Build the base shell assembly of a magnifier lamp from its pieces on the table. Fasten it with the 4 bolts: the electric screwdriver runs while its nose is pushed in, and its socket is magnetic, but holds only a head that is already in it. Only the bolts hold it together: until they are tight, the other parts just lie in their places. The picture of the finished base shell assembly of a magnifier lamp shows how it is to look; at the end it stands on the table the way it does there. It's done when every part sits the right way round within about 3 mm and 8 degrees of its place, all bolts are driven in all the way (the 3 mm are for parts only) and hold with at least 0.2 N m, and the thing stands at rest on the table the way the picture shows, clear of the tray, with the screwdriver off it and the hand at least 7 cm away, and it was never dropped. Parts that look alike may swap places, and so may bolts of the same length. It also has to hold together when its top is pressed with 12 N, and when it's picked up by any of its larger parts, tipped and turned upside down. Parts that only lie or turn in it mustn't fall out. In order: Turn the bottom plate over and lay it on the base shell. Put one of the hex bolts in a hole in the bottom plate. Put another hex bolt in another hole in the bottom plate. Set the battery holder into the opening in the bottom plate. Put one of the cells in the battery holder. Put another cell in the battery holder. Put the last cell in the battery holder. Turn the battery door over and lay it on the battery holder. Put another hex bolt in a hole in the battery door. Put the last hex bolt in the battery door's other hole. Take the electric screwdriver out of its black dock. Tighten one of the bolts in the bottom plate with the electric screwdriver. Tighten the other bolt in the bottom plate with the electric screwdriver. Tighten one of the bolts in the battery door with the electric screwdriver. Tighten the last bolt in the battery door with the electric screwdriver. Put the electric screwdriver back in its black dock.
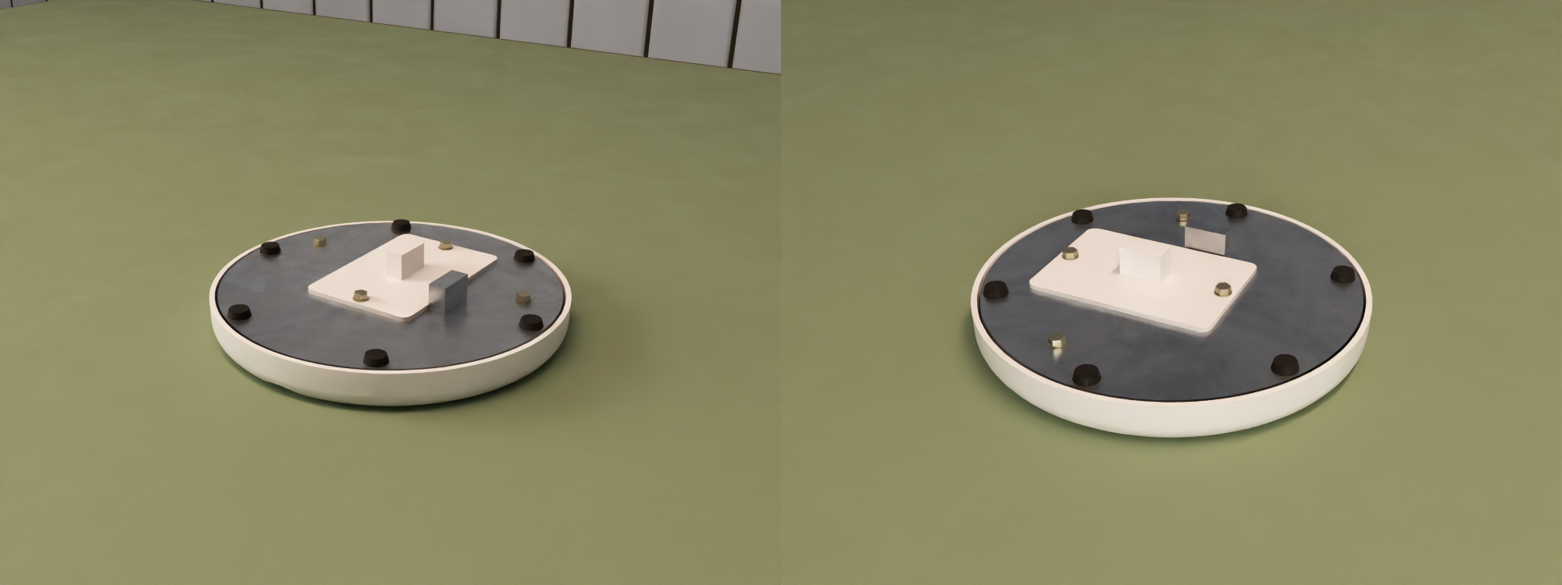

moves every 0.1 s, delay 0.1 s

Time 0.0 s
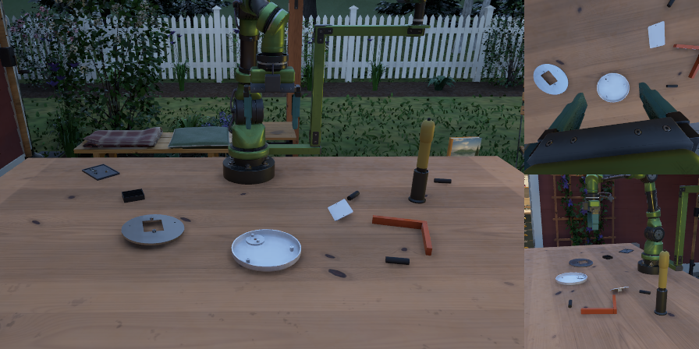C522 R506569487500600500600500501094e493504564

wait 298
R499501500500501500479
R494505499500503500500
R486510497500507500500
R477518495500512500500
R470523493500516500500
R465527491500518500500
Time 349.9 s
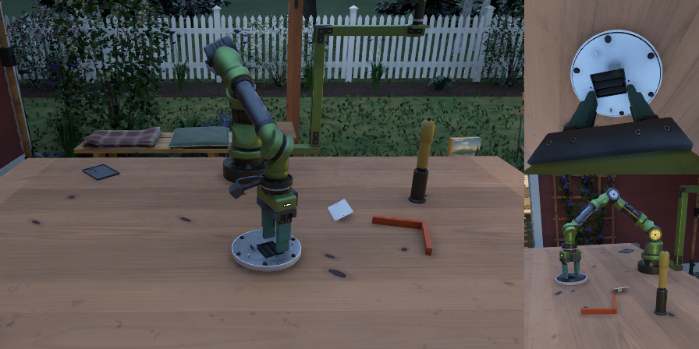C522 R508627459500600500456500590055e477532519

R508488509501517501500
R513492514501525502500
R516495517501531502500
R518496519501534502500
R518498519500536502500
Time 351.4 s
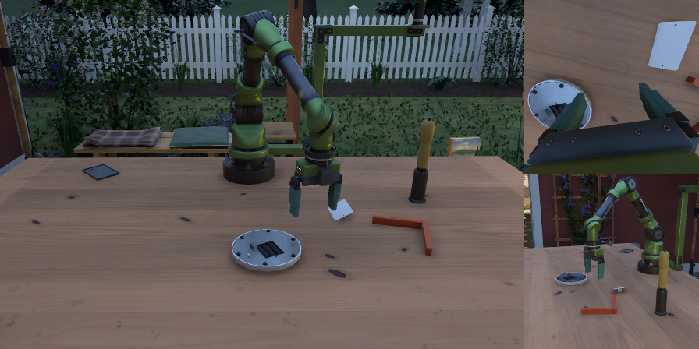C522 R533620484495600503595503532094e498517533

R518500517498536500500
R518500517498536500500
R519500517498537501500
R519500517498537500500
R518500517498536500500
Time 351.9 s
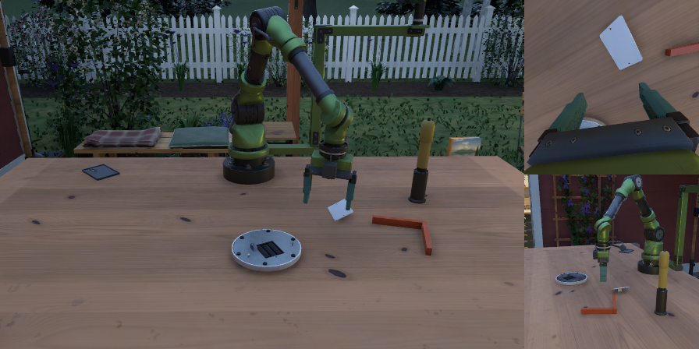C522 R542620493496600502594505466094e505515539

R518499517498536500500
R519500517499536499500
R518500516499536499500
R517500515499535499500
R516500514499531499500
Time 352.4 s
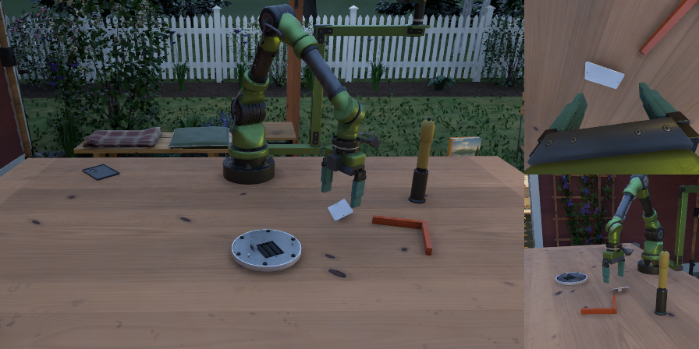C522 R552620502498600501553502415094e511514545

R513502512499526499500
R509508509499519499500
R506512506499513499500
R503513503
R501510500500502500500
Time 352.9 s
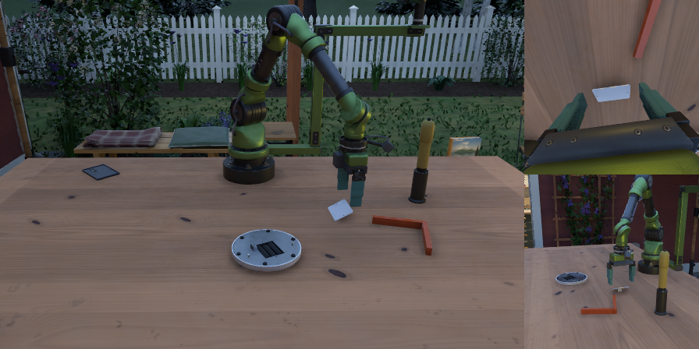C522 R558622507500600500514500401094e516514547

R500506500
hold
hold
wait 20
R500501500
R501506500
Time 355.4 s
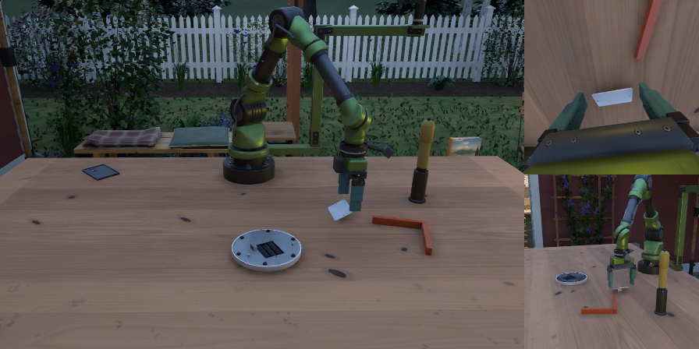C522 R558626507500600500511500401094e517515546

R501511500
R500512500
R500509500
R500505500
hold
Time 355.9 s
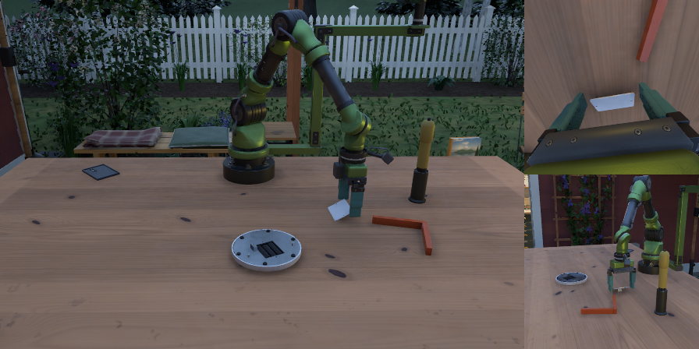C522 R559630507500600500511500401094e519517544

hold
R500500500500500500460
R500500500500500500460
R500500500500500500460
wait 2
R500500500500500500460
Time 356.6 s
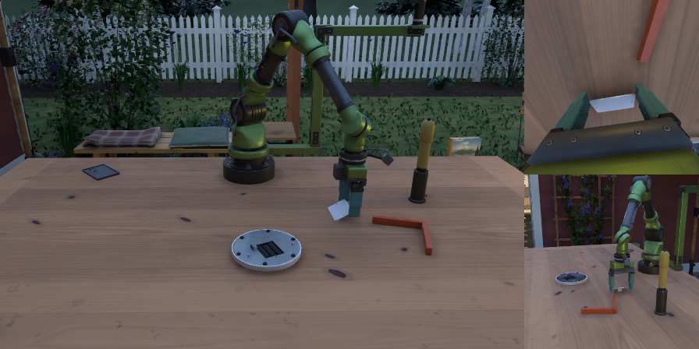C522 R559631507500600500511500401081e519517544

R500500500500500500490
R500500500500500500490
R500500500500500500490
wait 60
R500497500
R500490500500500499500
R499483500502500495500
R498480500505499489500
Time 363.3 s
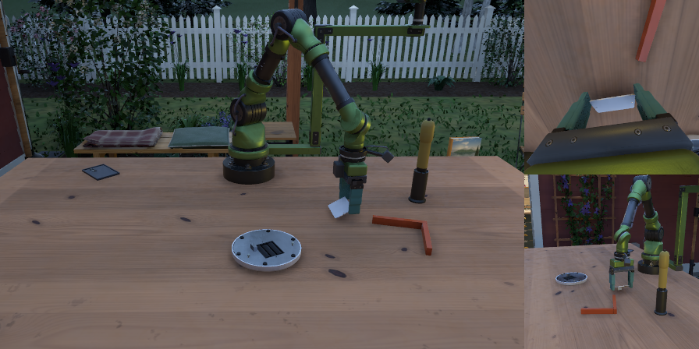C522 R559628508501600500511500401077e518516545

R497482500509499482500
R496486499511499475500
R495489498512499471500
R494491497510499469500e452507476
R493493496508499468500
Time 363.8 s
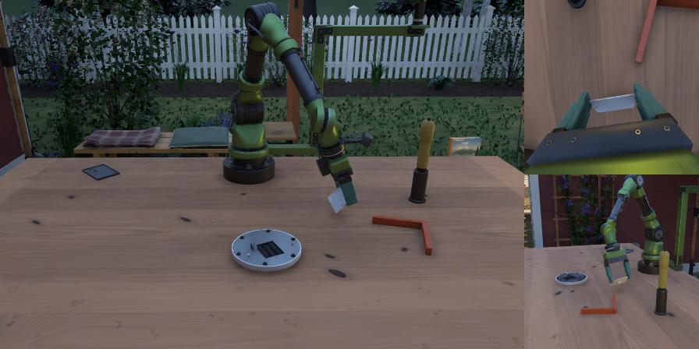C522 R556620507540590517515512402077e501513541

R492493494506500467500
R491492492504501467500
R489492490502502467500
R487493490501502468500
R487494491499503471500
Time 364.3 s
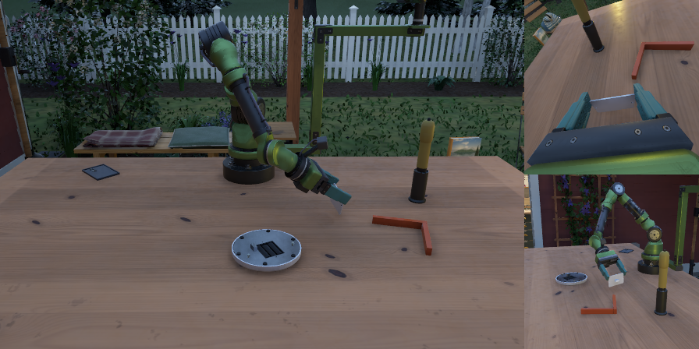C522 R552616503584550523521510403077e473524527

R488496491498504475500
R490501493499503481500
R492506495499501486500
R495511497500501492500
R497513499500501496500
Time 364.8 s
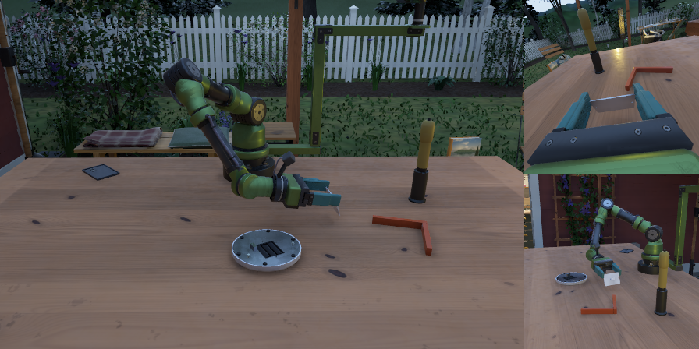C522 R546616500597516518518500402077e452546520

R499512500
R500509500
hold
R500501500
hold
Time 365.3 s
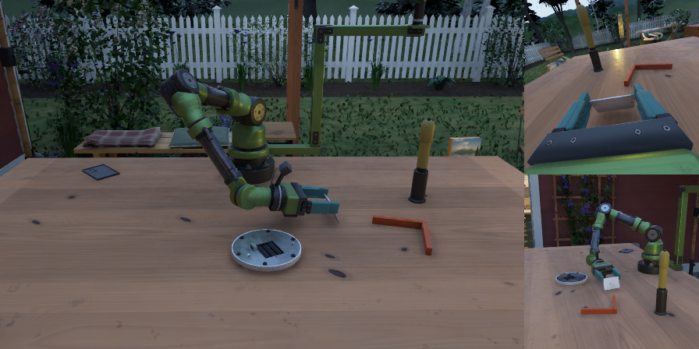C522 R546621500598514517517500402077e450552518

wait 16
R500502500
R500505500
R499505500
R497503500500500502500
R496502499499500504500
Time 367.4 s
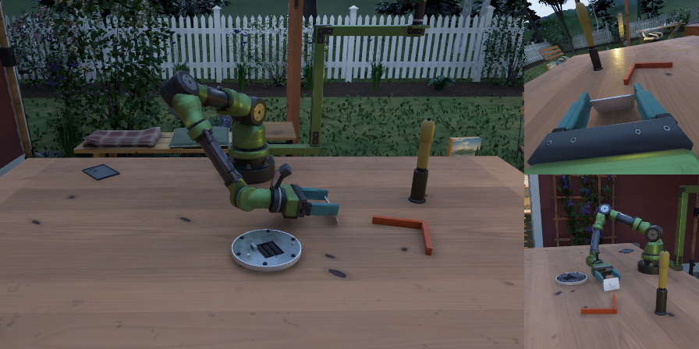C522 R546622500597514517517500402077e450553517

R495502499499500505500
R493503498499500506500
R491505498499500507500
R490507497499500508500
R489508497498500509500
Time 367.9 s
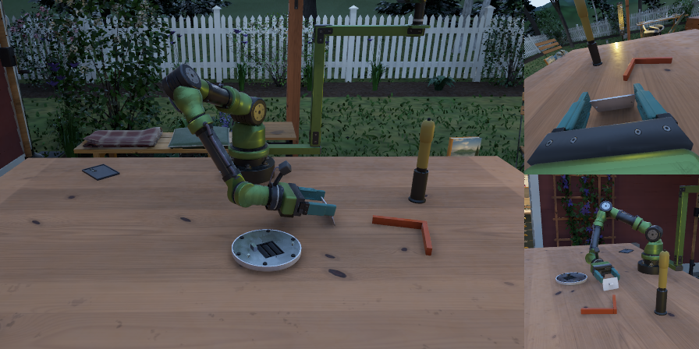C522 R543623499596521518518500402077e451549519

R489509497498501510500
R490509497498501510500
R491509497498501510500
R491509498498500509500
R491508498498500509500
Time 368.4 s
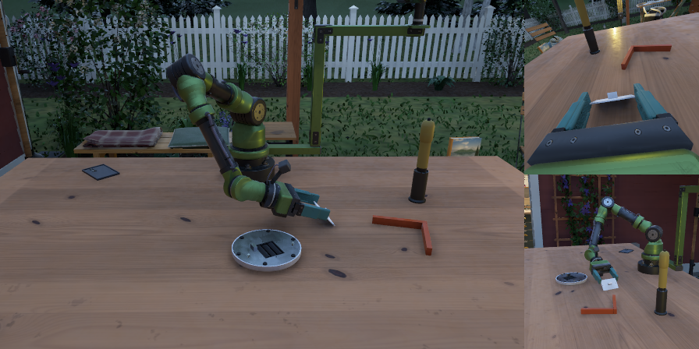C522 R539626498592534517518500402077e454542520

R492508498498501509500
R493509498498501509500
R493509498498500508500
R494508498499500507500e505494502
R495507499499500507500
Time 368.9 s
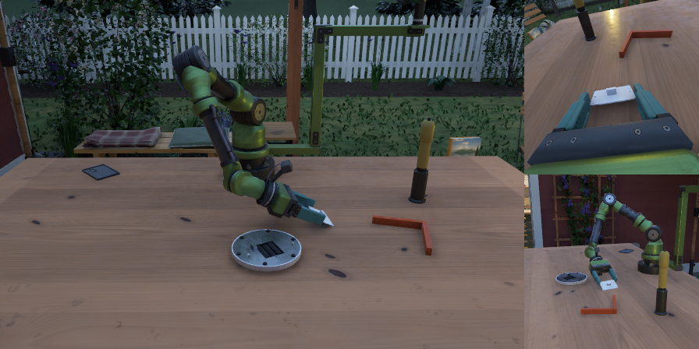C522 R537629498588546516518500402077e458538521

R495506499499500506500
R496505499499500505500
hold
hold
hold
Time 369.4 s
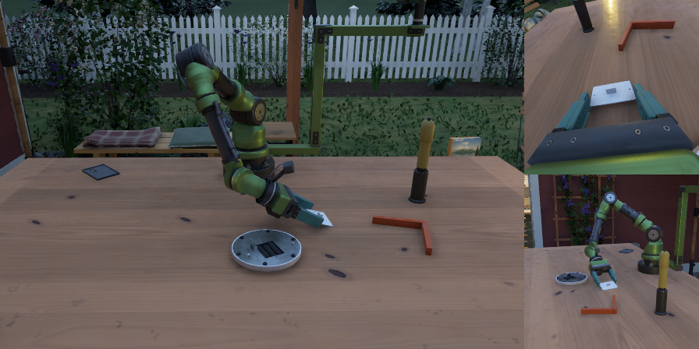C522 R535631498584551516518500402077e459536522

hold
hold
R498503499499500502517
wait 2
R498502500
hold
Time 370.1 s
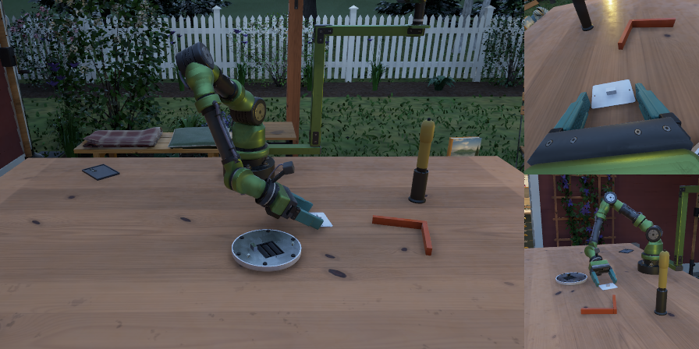C522 R535631497584552515518500402089e459536522

hold
hold
hold
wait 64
R498494499
R496486499500499500500
